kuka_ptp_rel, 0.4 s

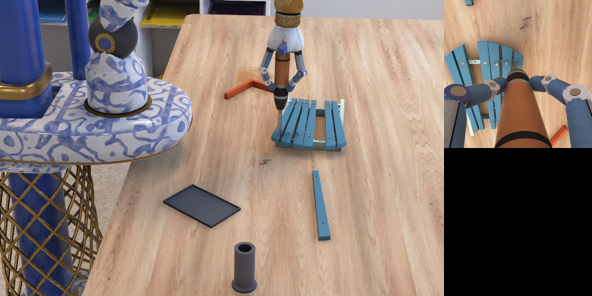R joints 8 23 28 113 -17 51 -115, 447 91 172, -5 -6 -100, -81 59 0, 29, tips 0 -23 146, 21 12 146, -16 11 145. Torso joints 520. Base. Camera 415 -1570 903, -6 87 -48, 100 7 0

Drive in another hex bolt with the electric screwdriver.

GRIP(13.4)
SET_index({index_x 0.8, index_y -0.2, index_z 1.0})
